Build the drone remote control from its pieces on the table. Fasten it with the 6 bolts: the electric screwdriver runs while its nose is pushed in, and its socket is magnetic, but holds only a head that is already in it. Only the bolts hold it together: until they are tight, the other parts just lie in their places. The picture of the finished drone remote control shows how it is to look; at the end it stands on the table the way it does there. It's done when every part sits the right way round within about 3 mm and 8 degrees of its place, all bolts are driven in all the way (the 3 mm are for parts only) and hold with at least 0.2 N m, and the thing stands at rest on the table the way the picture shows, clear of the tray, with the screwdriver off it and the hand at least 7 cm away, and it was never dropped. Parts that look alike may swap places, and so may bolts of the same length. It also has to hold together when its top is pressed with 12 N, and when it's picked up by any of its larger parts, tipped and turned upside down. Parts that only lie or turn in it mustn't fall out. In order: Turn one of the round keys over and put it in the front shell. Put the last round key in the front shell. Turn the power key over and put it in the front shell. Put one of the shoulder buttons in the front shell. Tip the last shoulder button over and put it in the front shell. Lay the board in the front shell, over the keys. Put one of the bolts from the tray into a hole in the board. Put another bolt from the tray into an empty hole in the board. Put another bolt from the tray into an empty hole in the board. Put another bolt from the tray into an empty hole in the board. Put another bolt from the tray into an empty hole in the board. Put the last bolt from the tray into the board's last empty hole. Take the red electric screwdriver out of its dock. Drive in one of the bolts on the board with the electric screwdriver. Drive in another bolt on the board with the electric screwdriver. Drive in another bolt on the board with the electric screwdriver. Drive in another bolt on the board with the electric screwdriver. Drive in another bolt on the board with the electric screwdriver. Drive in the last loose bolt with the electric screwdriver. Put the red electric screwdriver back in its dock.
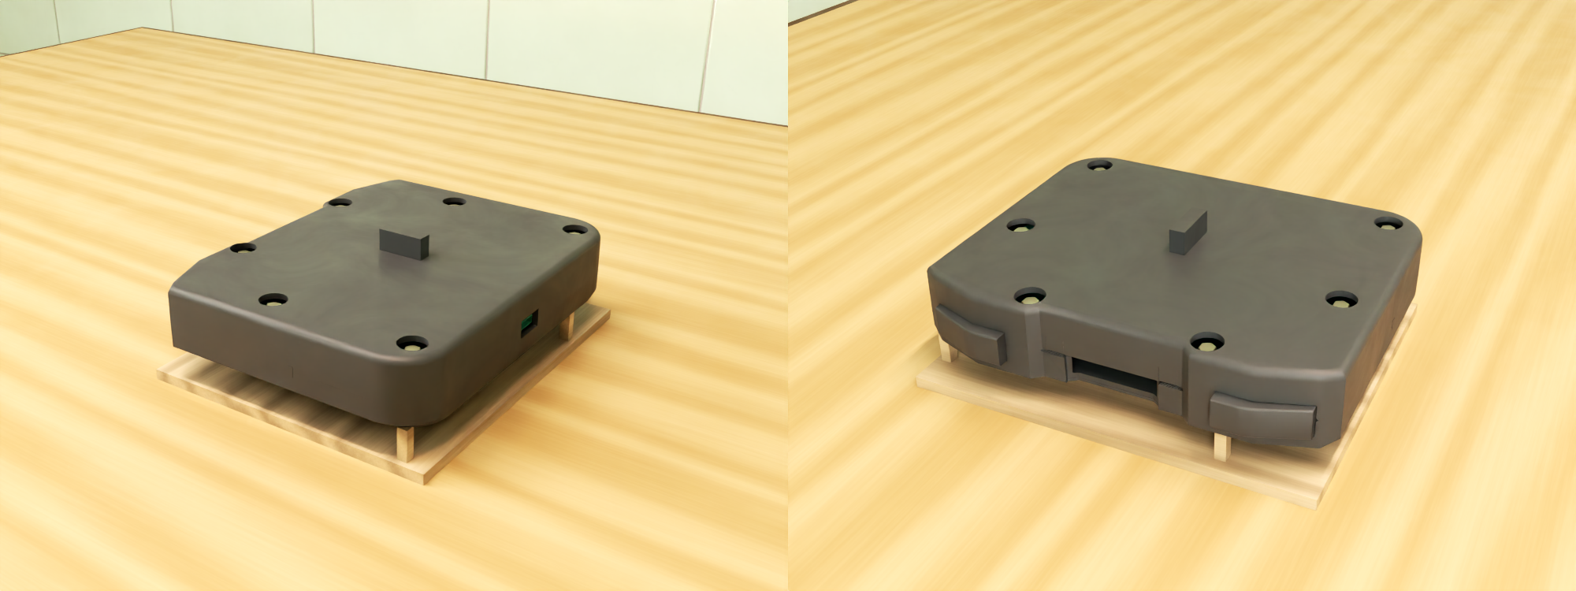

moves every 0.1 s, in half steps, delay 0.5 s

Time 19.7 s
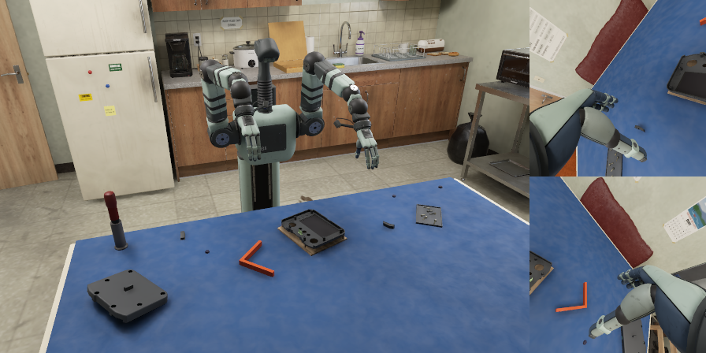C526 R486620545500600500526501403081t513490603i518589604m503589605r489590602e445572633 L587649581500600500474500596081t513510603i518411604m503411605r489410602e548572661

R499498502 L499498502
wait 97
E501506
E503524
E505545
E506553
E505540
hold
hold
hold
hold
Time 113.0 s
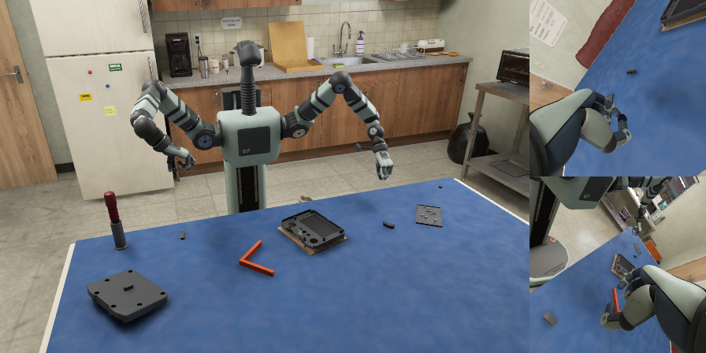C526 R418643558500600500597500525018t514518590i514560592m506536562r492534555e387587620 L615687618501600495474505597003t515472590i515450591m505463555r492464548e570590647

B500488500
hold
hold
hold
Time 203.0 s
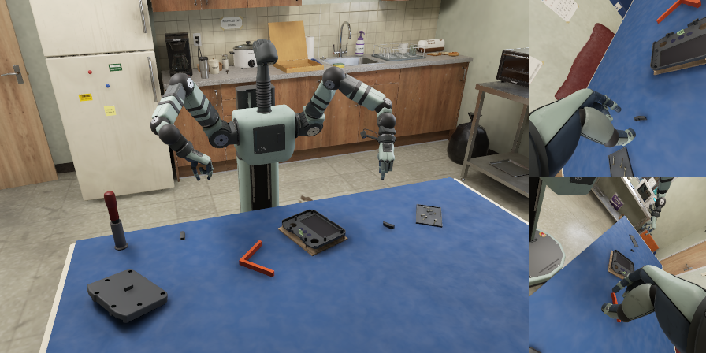C526 R439650565499600499599501515013t513521605i513557605m505536562r492534555e416582624 L607667585499600501512500599021t513482604i513434606m506463562r492466556e565584641

L500518500t500493499r500500497
Lt500502501i499498501m500500501r500500501
hold
Lt500505501
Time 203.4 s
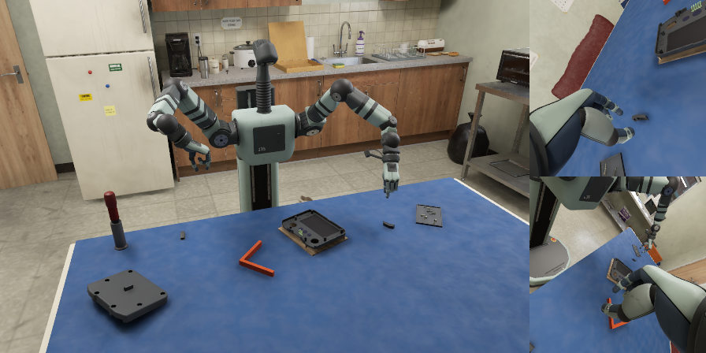C526 R439643564499600499597501526013t513521605i513557605m505536562r492534555e410586623 L611683577500600500509500600015t513480604i513441606m506463562r492466556e572594632

Li500499500
hold
hold
hold
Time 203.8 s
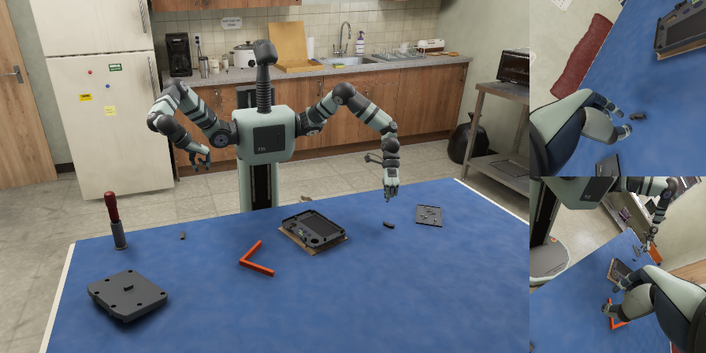C526 R439643564500600499597501526013t513521605i513557605m505536562r492534555e410586622 L611686576500600500509500600009t513475604i513445605m506464560r492466554e574597630

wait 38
B503506500
B508516500
B514528500
B519539500
B523548499
B525553499
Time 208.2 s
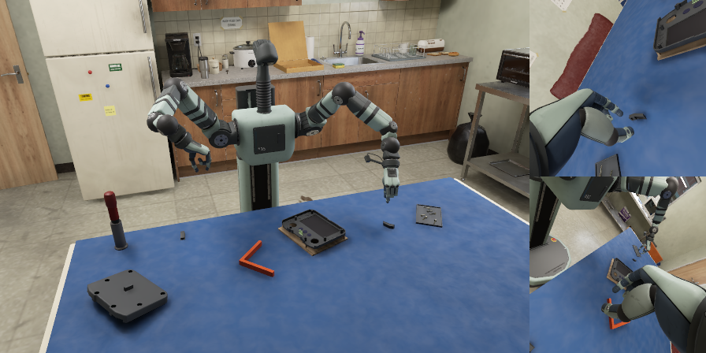C526 R439643564499600499597501526013t513521605i513557605m505536562r492534555e410586622 L611686576500600500509500600013t512479604i513442605m506463562r492466555e574597630

B526555499
B526553499
B524549500
B521543500
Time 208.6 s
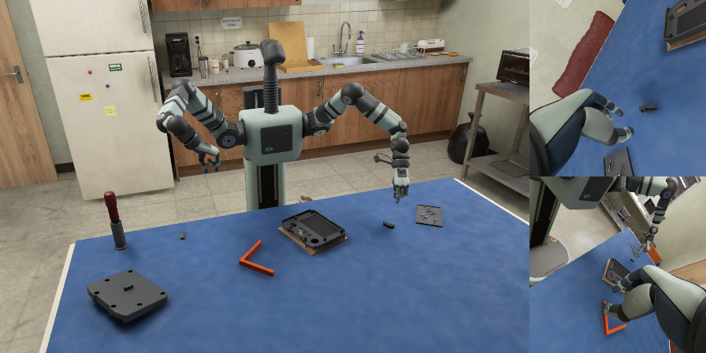C526 R450643561500600499597500526013t513521605i513557605m505536562r492534555e423586620 L623686574500600500509500600013t513479604i513442605m506463562r492466555e587597628

B516533500
B511523499
B505510500
hold
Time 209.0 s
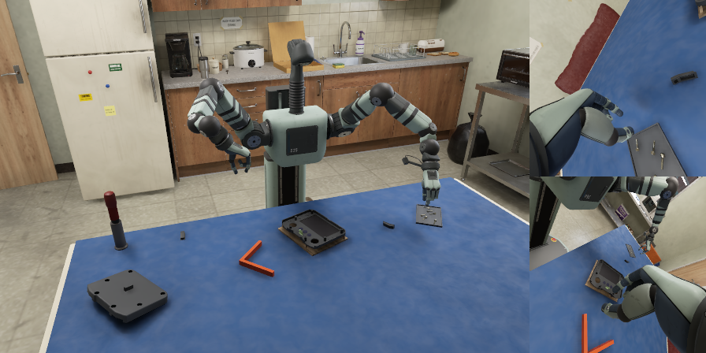C526 R477643557499600499597501525013t513521605i513557605m505536562r492534555e448586615 L649687568500600500509500600013t513479604i513442605m506463562r492466555e612597623

hold
hold
hold
hold
